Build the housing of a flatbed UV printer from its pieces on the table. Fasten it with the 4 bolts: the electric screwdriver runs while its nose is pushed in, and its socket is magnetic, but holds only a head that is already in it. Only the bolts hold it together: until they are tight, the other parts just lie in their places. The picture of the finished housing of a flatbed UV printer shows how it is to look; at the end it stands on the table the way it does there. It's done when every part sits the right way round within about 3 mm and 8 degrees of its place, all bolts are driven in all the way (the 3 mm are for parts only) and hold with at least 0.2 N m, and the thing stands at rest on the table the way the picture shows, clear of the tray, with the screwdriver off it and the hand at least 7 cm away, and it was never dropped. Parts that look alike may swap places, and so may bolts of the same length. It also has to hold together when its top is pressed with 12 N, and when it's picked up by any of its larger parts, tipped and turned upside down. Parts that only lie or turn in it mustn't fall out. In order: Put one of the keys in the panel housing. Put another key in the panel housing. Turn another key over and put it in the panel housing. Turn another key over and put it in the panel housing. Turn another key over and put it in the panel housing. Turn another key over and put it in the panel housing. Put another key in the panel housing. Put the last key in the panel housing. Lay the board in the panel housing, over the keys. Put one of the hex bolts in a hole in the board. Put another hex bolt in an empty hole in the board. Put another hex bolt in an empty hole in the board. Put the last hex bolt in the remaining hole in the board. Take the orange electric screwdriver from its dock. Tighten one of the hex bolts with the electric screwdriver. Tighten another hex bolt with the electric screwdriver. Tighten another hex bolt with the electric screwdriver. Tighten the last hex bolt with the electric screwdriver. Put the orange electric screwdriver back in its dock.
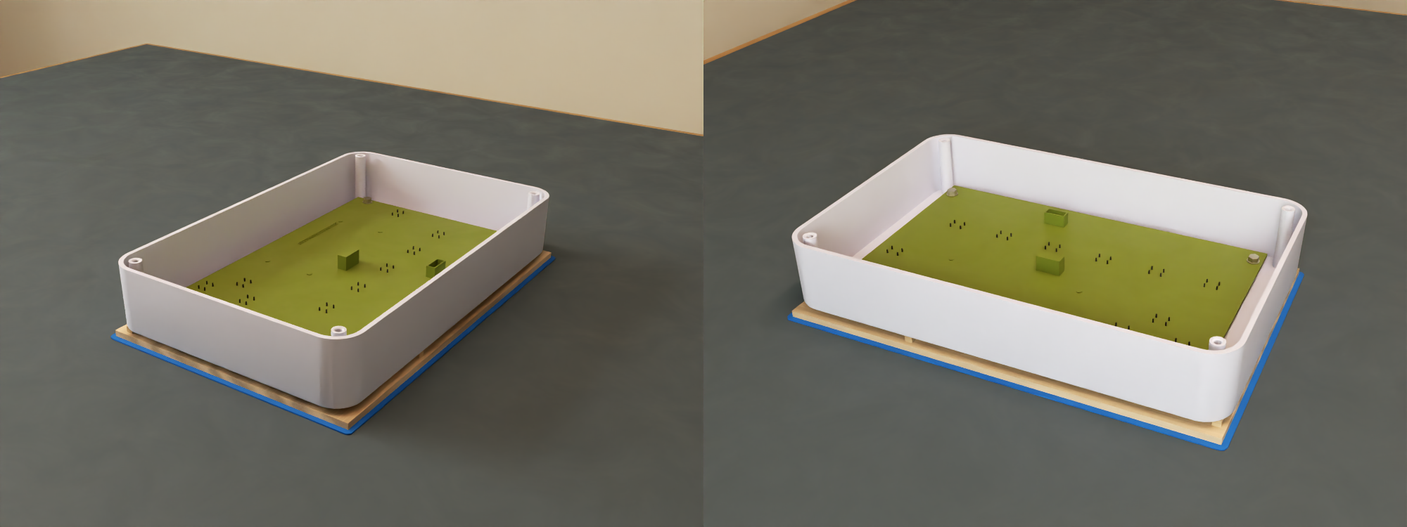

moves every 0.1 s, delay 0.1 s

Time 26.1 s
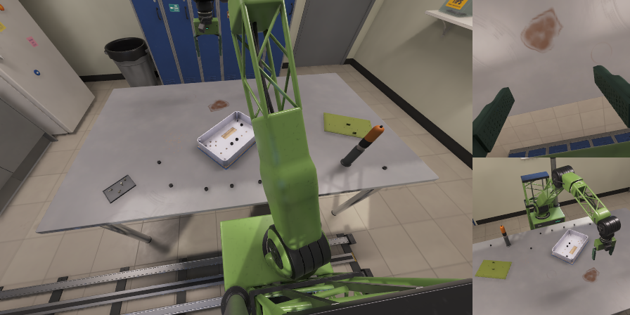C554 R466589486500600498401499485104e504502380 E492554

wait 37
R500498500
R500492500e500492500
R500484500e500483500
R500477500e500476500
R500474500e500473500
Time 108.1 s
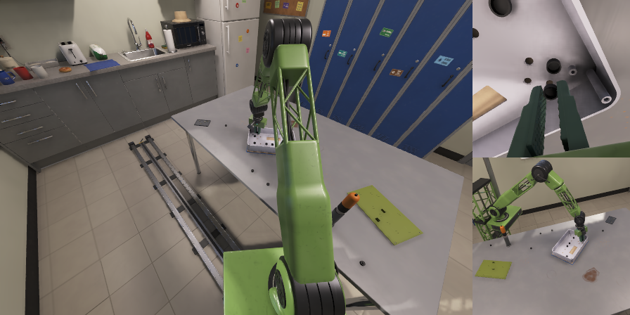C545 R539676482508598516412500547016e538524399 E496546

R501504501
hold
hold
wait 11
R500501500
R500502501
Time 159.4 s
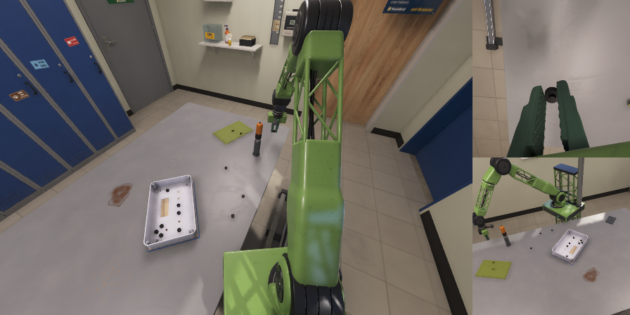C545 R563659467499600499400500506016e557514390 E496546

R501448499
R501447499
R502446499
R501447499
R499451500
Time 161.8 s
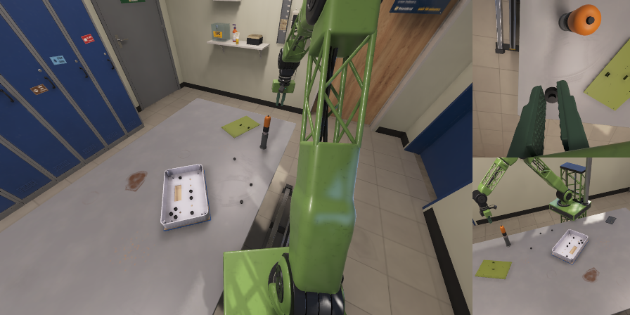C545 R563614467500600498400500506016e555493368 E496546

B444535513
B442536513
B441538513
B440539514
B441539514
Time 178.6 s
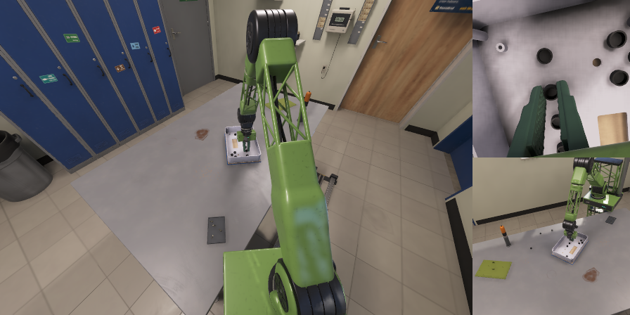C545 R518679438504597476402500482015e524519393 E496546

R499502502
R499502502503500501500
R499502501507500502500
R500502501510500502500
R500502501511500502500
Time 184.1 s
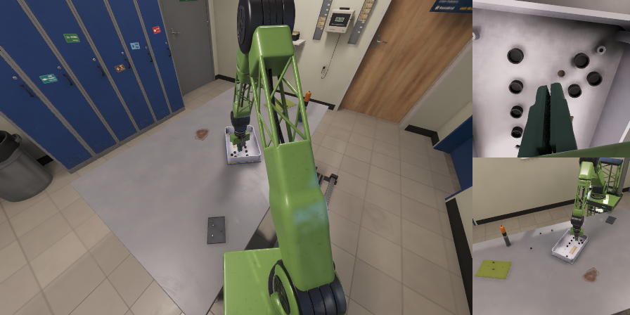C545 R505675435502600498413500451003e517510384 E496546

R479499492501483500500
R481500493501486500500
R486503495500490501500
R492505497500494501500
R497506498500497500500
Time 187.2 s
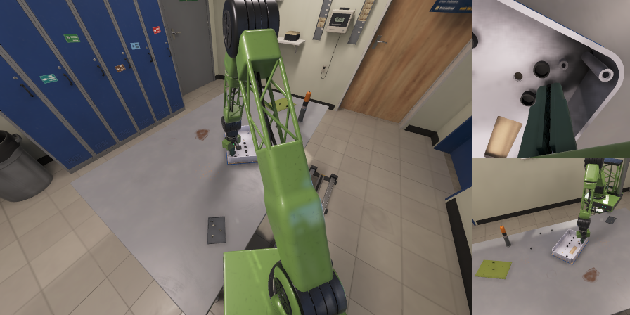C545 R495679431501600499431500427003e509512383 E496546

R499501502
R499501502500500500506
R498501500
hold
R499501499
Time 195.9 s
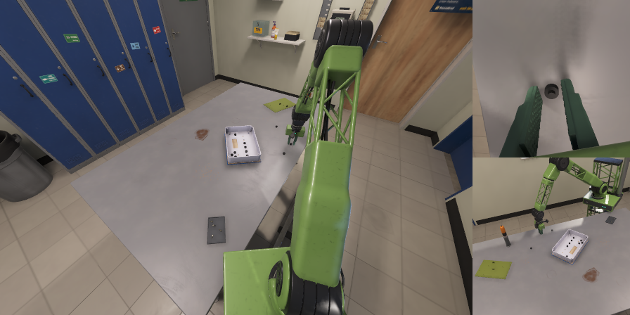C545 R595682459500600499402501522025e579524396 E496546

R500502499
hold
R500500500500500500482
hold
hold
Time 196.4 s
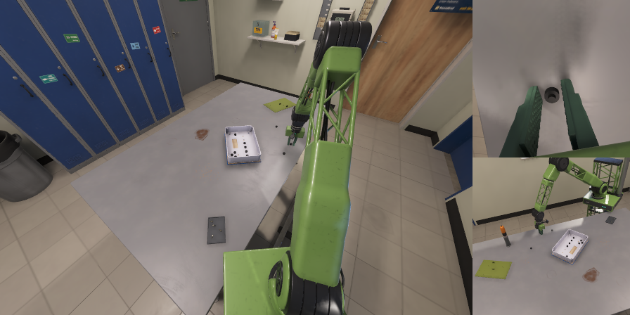C545 R595683459500600499402501522021e579525396 E496546

hold
hold
hold
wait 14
R500498500499500500500
R501493500498500501500
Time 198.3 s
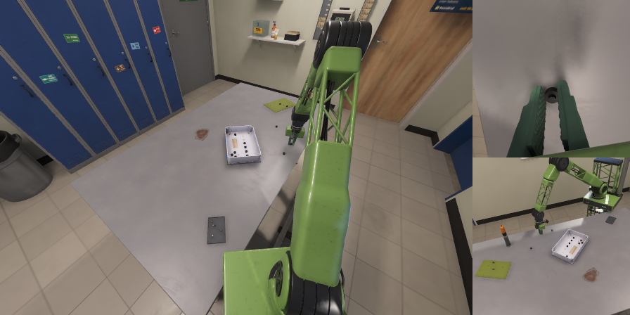C545 R595683459500600499402501522016e579525396 E496546

R501491499495500502500
R500494498490500502500
R499499498486500503500
R499500498483500504500
R500499498482500504500
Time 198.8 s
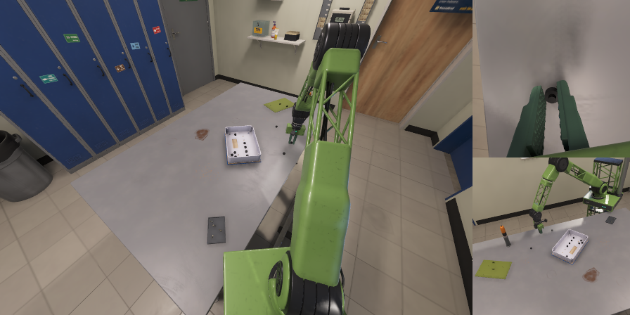C545 R595680459497599486402500522016e580527398 E496546

R500499498482500504500
R500499497481500504500
R500498497481500505500
R499498497481500505500
R500498497481500504500
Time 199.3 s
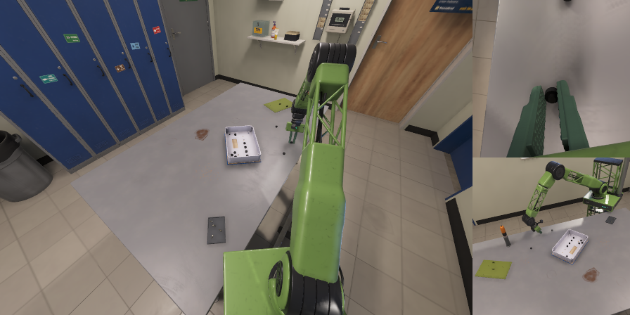C545 R595679458489588454402500522016e582541407 E496546

R499499498481500504500
R499500498481500504500
R499501498481500504500
R499503498481500505500
R500503498482500505500
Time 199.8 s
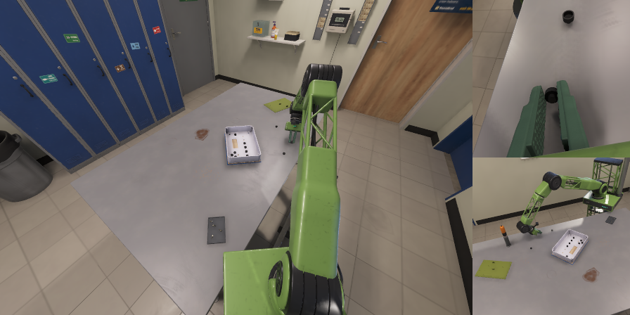C545 R594678457483567428402499522016e584560417 E496546

R500501498484501504500
R500500499487501503500
R500500499491500502500
hold
R499499500498500500500
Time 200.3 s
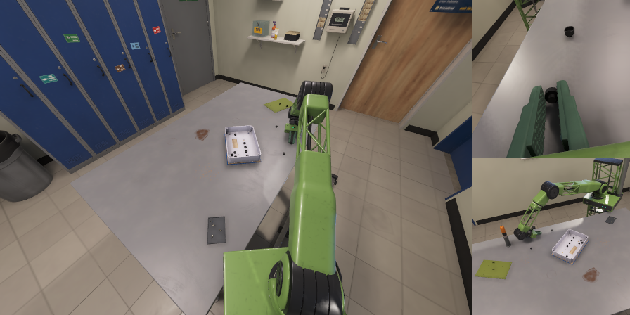C545 R594678456479546413403498523016e586577423 E496546

R499500500499500500515
R500501500500500500510
hold
hold
hold
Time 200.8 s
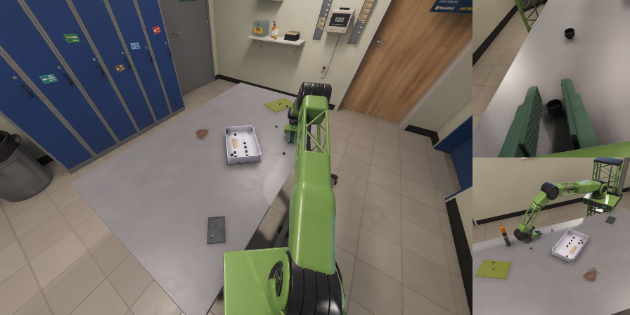C545 R594678457479544413403499523026e586578423 E496546

hold
hold
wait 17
R500500500501500500500
R500500501502500499500
R500500502505500499500
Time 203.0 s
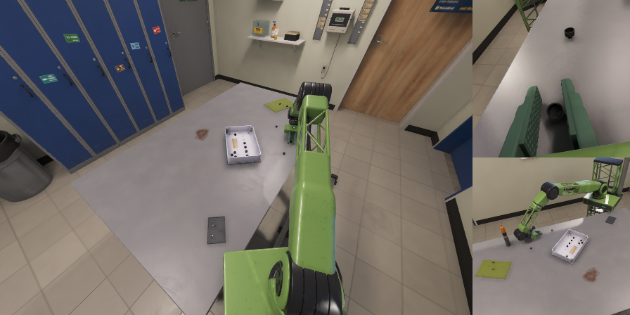C545 R594678457479545413403499523026e586578423 E496546

R500501503511500498500
R501501503515500496500
R501501504518500495500
R501503506519500496500
R501501506519499496500
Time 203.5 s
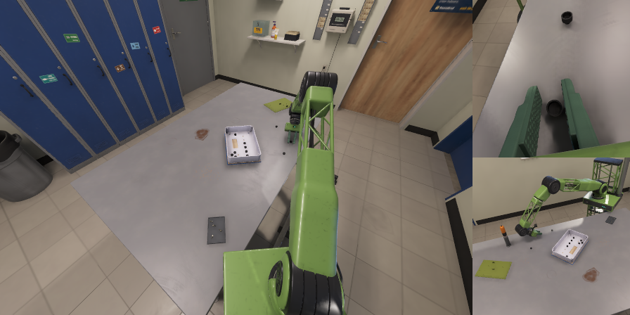C545 R594679458483565426403499522026e584566419 E496546

R502502506519499495500
R501501505519500495500
R502500505520500496500
R502500506520500496500
R501500506519500496500
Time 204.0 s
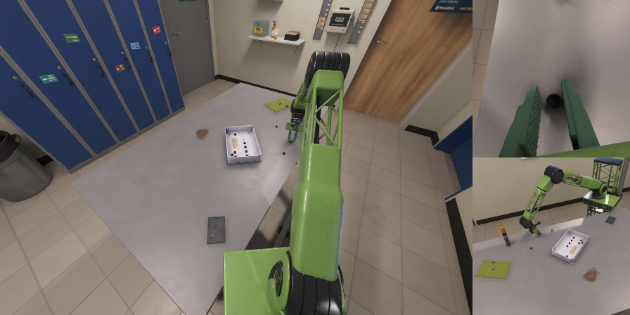C545 R595680461489588453402499522026e582547410 E496546

R501501507519500495500
R501501507519500495500
R501500506519500496500
R501501505518500496500
R501502505515500496500
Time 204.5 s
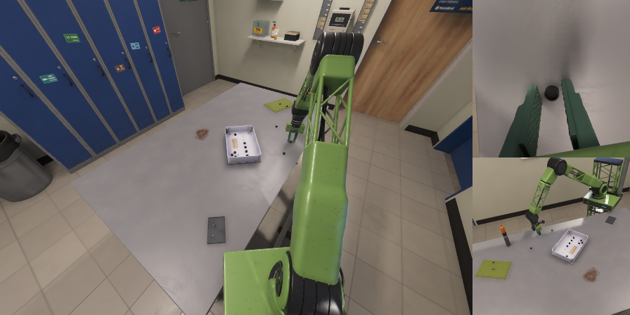C545 R596681464497599485402500522026e580532401 E496546

R500503504511500497500
R500503502506500499500
hold
R500501500501500500500
hold
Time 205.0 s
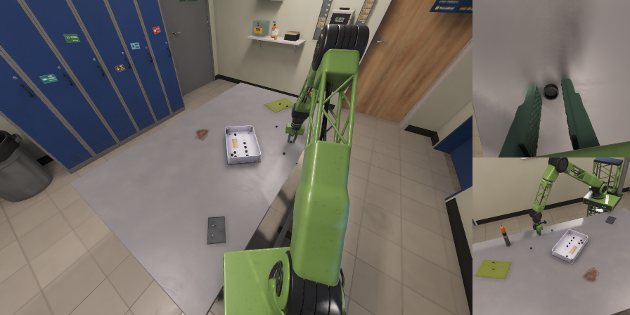C545 R596682465500600498402500522026e579527398 E496546

R500500500500500500482
hold
hold
hold
hold
hold
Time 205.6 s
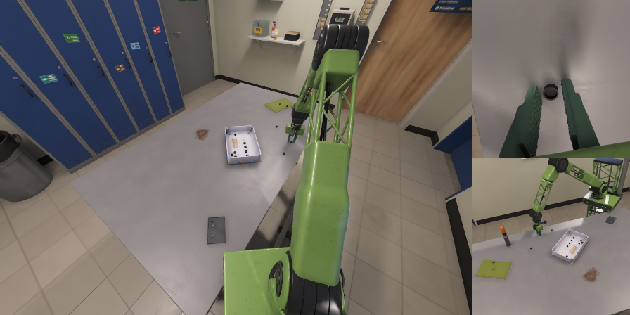C545 R596682465500600499402500522026e579527398 E496546

hold
hold
hold
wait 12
R497494501500499500500
R493488502
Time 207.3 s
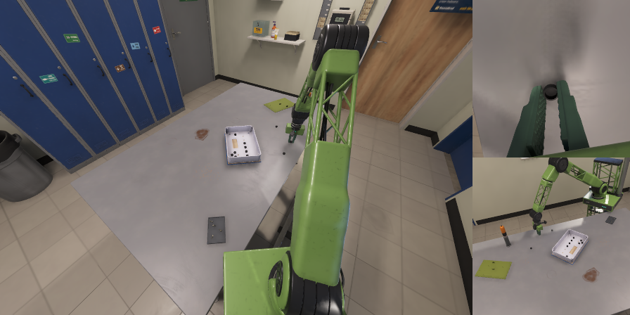C545 R596682465500600499402500522016e579527398 E496546

R481485507502497500500
R470488512503495499500
R459487515503494499500
R454486515503494500500
R452486514503493500500
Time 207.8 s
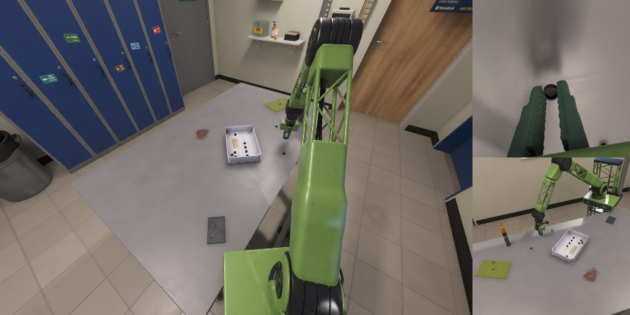C545 R584676469501600502401501516016e570523396 E496546

R451487513503493500500
R449487511504493500500
R448486509504493500500
R447487509503493500500
R447488509503493500500
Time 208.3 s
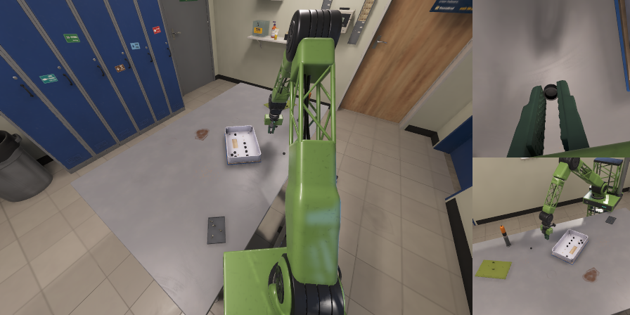C545 R558668476501600508400501503016e553518395 E496546

R447488507504493500500
R448487505504493501500
R448491504503493501500
R449498503503493501500
R454513501503494501500
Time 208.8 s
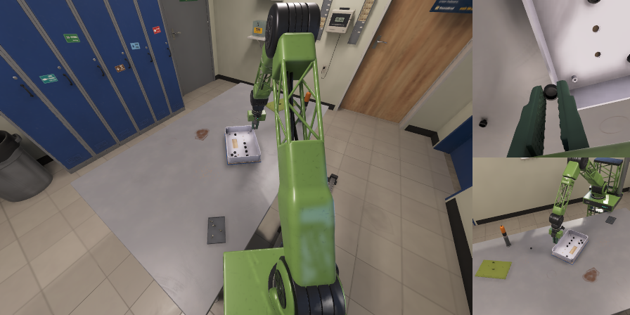C545 R530662479499599514400501490016e536515392 E496546

R462528500503495501500
R476534501
R488530500501498500500
R497519500
R499511500
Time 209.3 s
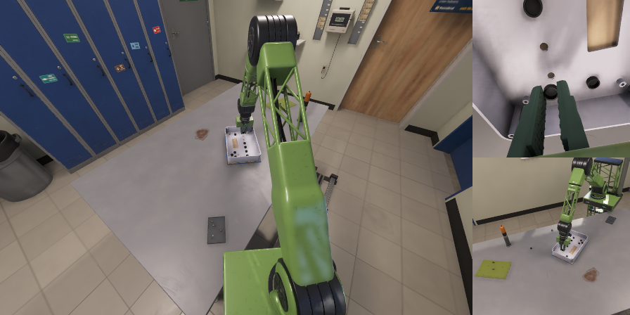C545 R513675480497598518402501483016e526522396 E496546

R500505500
hold
R500501500
hold
hold
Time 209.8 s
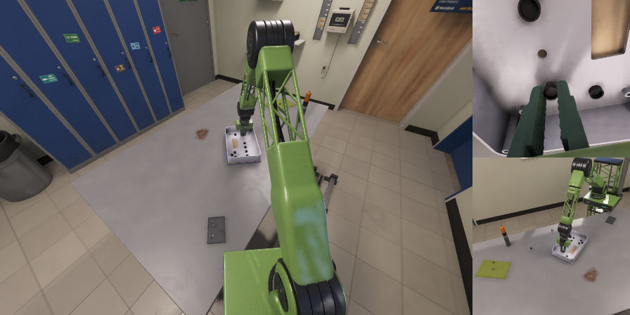C545 R513678479497598518402501482016e525524398 E496546

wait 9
R501501500
R501502500
R501503501
hold
R500502499
R500502498
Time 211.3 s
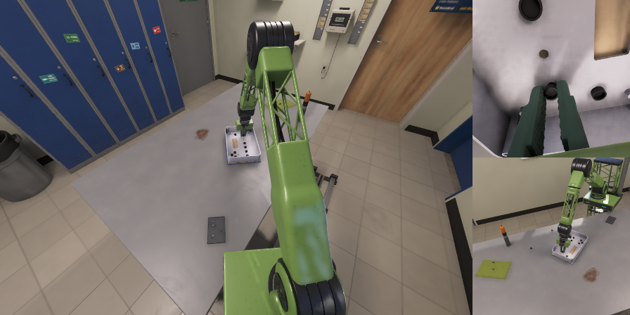C545 R513679480497598518402501482016e525525399 E496546

R500502498499500500500
R500502498497500500500
R500503498493500499500
R501503498490501498500
R501504499490501498500
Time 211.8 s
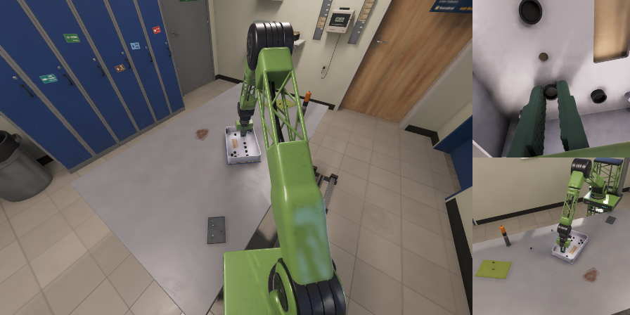C545 R513679479498599514402500482016e525526399 E496546

R500504499491500498500
R501502499492500499500
R501501499494500499500
hold
hold
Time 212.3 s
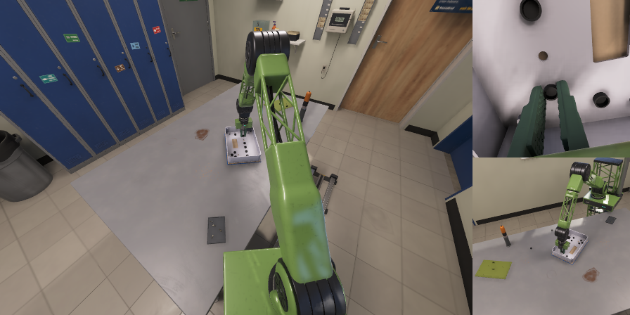C545 R513680479500600498402500483016e525531403 E496546

hold
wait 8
R501501500500500500514
R501501500500500500506
hold
hold
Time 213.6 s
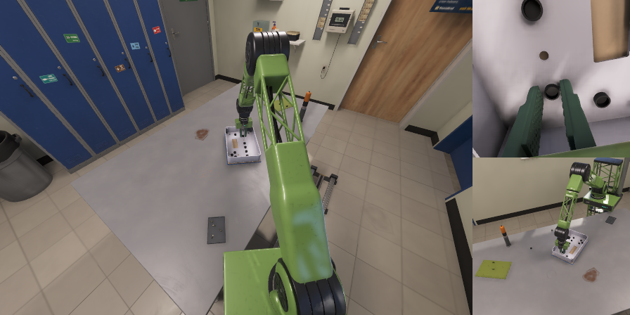C545 R513680479500600498402500483022e525532403 E496546

hold
hold
R499501500
hold
hold
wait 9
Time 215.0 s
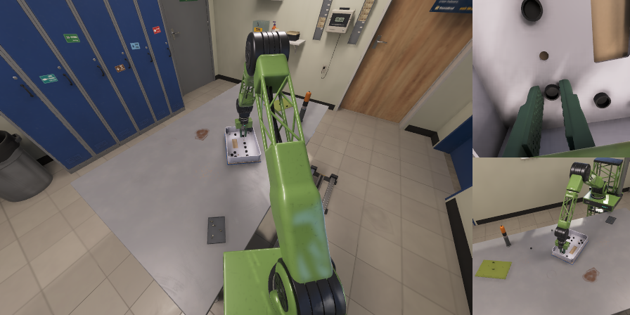C545 R513680479501600498402500483022e525532403 E496546

hold
hold
hold
hold
hold
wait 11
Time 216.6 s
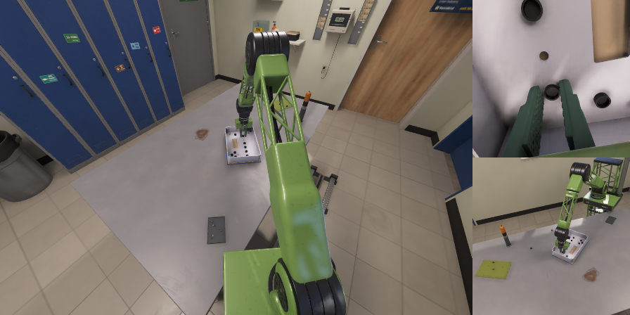C545 R513680479501600498402500483022e525532403 E496546

hold
hold
hold
hold
hold
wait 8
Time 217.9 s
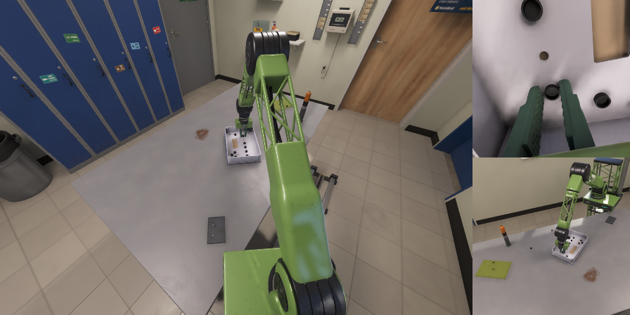C545 R513680479501600498402500483022e525532403 E496546

hold
hold
hold
hold
hold
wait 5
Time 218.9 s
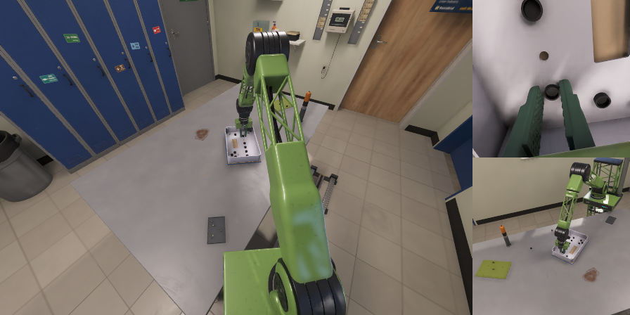C545 R513680479501600498402500483022e525532403 E496546

hold
R500499500
R500494501
R501483502
R504468503
R512462507500502500500
R522467514500504500500
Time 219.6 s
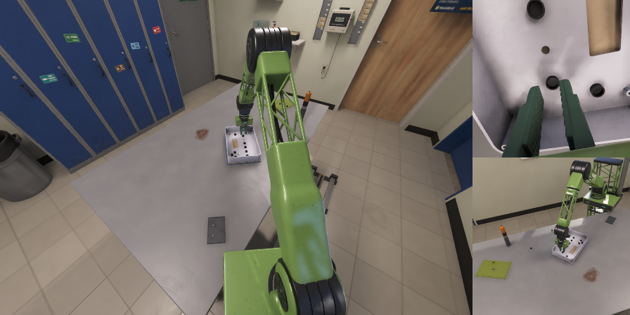C545 R514673479500600498402500483022e526528400 E496546

R532481521500505500503
R538492524500505500500
R542498524500505500500
R544501523500506500500
R546501522500506500500
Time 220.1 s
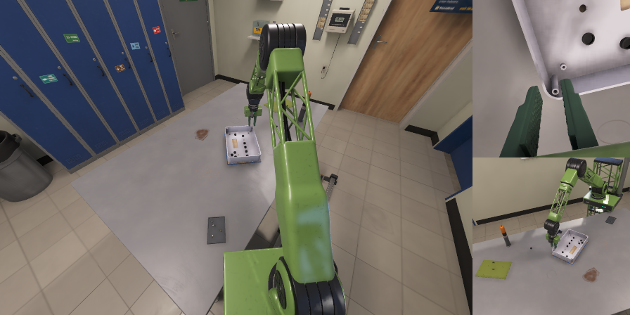C545 R531664490500600498400500491025e537527402 E496546

R546500522501506500500
R547500522501506500500
R547499521500506499500
R548500520500506499500
R548502519501506500500
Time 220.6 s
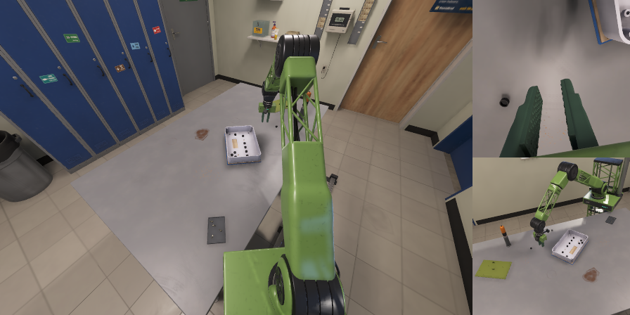C545 R555663501500600498400500502025e552535407 E496546

R545512517501505500500
R537526514501504500500
R527529509500503500500
R518518505500502499500
R509504503
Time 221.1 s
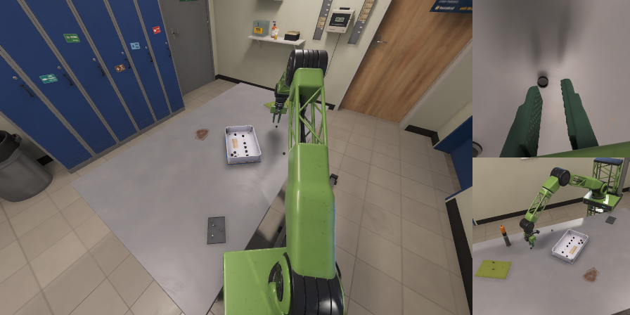C545 R576672509499600498401499511025e565547413 E496546

hold
hold
hold
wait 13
R500501500
R500504500
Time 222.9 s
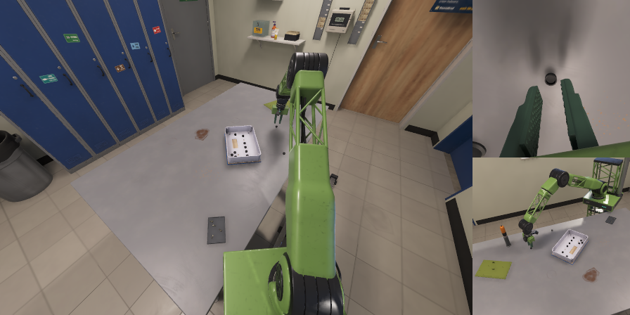C545 R579673510500600498401500511025e566548414 E496546

R501508500
R501512501
R501515501500500501500
R500514501
R500509500
